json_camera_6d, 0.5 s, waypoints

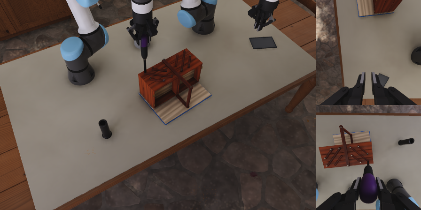R -59 -274 1057, -1 55 83, -87 41 -28, 34. L 478 -379 1205, 0 55 84, -49 -73 48, 14. Camera 1119, 0 -55 -83
{"right": {"position": [-0.059, -0.274, 1.057], "rotation": [0.496, 0.726, -0.477, -0.868, 0.410, -0.280], "gripper": 0.034}, "left": {"position": [0.478, -0.379, 1.205], "rotation": [-0.871, 0.413, -0.267, -0.492, -0.729, 0.476], "gripper": 0.014}}

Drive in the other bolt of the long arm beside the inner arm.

{"right": {"position": [-0.059, -0.272, 1.060], "rotation": [0.496, 0.728, -0.474, -0.868, 0.412, -0.276], "gripper": 0.025}, "left": {"position": [0.478, -0.379, 1.205], "rotation": [-0.871, 0.413, -0.267, -0.492, -0.729, 0.476], "gripper": 0.014}}
